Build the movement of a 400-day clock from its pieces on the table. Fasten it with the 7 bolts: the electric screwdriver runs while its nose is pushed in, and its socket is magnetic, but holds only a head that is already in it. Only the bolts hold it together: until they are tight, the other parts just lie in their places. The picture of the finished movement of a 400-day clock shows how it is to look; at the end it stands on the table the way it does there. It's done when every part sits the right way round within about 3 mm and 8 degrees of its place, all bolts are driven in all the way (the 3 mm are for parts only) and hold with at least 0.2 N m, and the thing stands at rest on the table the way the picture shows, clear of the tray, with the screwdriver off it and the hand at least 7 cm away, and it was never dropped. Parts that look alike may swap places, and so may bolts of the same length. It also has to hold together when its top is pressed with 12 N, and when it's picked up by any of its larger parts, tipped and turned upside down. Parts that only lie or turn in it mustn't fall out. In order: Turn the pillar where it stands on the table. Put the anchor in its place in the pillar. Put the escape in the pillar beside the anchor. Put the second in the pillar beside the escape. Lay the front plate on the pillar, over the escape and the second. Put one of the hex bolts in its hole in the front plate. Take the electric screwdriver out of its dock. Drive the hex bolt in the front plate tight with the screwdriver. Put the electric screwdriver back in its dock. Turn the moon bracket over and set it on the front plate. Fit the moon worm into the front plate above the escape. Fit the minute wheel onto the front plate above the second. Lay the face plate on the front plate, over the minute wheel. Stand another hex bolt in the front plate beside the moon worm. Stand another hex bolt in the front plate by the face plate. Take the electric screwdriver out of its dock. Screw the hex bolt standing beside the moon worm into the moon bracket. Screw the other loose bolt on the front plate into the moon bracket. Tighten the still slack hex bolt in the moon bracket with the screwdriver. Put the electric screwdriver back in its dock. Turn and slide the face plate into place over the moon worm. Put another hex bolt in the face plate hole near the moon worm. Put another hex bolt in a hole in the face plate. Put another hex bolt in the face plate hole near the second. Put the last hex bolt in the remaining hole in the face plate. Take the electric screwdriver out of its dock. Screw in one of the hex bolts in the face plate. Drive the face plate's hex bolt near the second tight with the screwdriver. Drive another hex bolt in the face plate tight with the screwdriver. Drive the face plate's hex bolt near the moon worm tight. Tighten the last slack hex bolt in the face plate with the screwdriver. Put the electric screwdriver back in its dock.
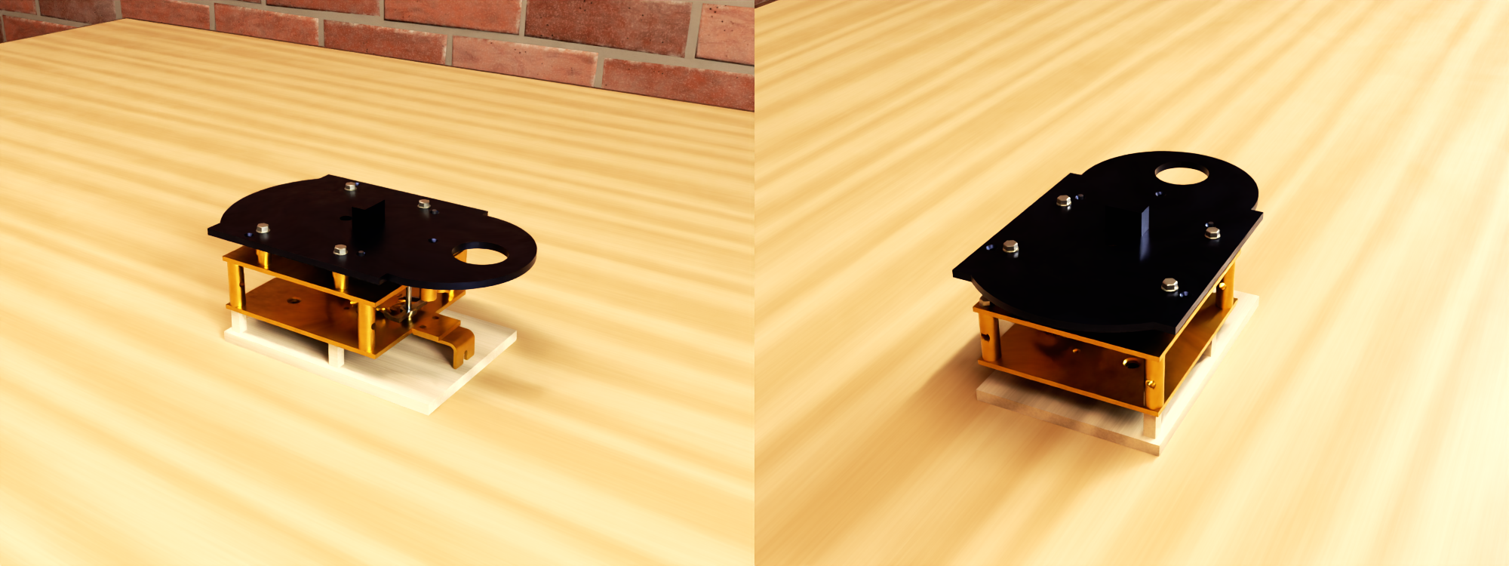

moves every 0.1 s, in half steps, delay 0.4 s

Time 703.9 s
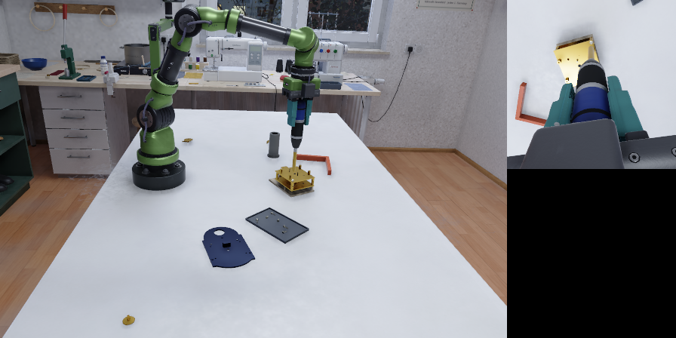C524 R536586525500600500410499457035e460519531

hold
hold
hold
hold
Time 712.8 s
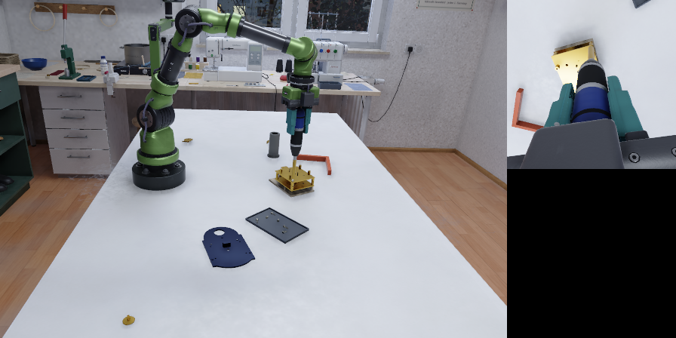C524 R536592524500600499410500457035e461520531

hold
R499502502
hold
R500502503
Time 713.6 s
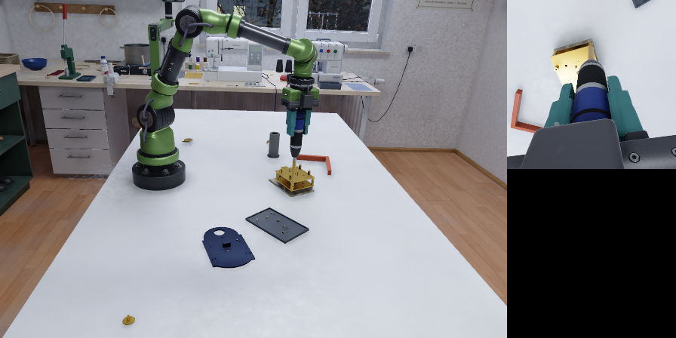C524 R536593524500600498410499457035e461520531

hold
R499502504
hold
hold
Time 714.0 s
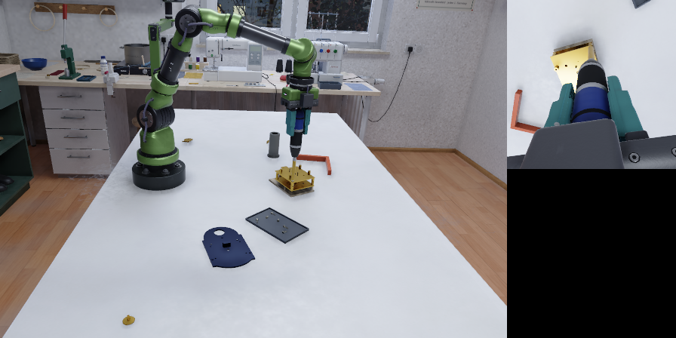C524 R536593525500600498410499457035e460520531

hold
hold
hold
hold
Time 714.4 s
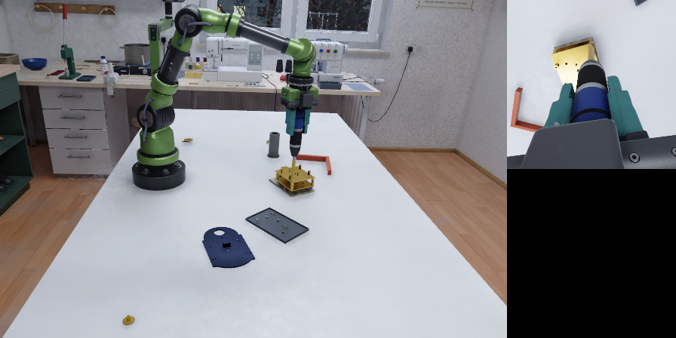C524 R536593526500600498410499457035e460520531

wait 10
R499500502
R497496500
R498490499
R501480498
R501474498
R501476498
R501478498
R501478498
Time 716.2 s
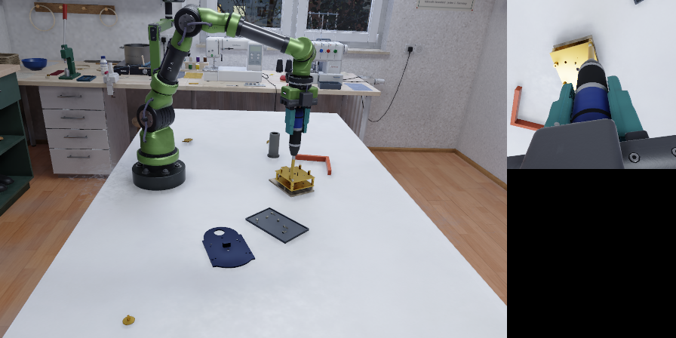C524 R536591526500600499410499457035e460519531

R502484497
R502492497499500502500
R502496497
hold
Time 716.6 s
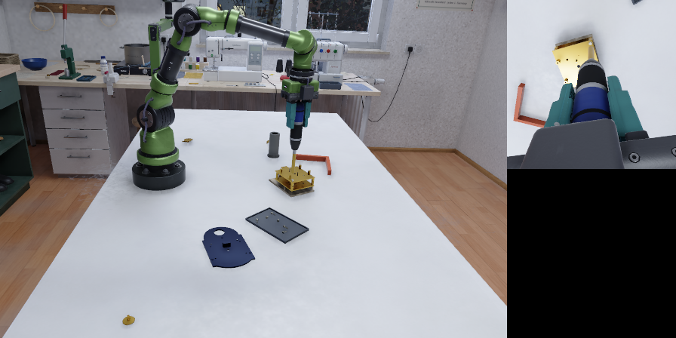C524 R536587525500600499410500457035e459519532

hold
hold
hold
hold
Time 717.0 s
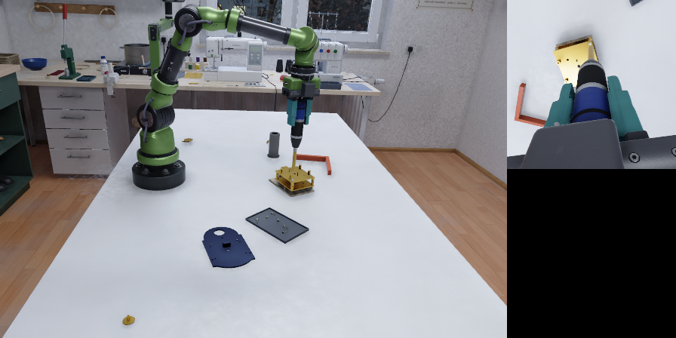C524 R536586525499600498410499457035e460519532

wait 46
R500502500
R502512501
R500522503
R502526501
R502522501
hold
hold
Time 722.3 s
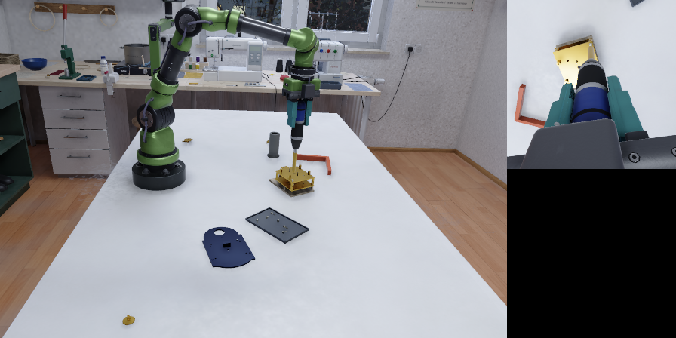C524 R537588525499600498410499457035e460520532

hold
hold
hold
hold
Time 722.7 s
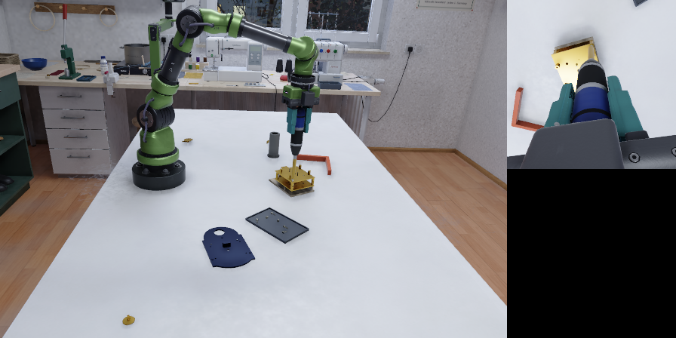C524 R537592525499600498410499457035e461520531

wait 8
R498500499
hold
hold
hold
hold
hold
hold
